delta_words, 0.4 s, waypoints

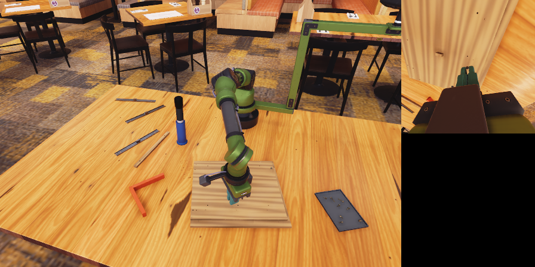R 85 647 519, 1 98 18, 37 16 -91, 6. Camera 720, -1 60 80, 100 2 0

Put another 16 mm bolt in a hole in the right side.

R left 91 down 8 near 4 tipnear 8 cw 1 tipright 14 close 6
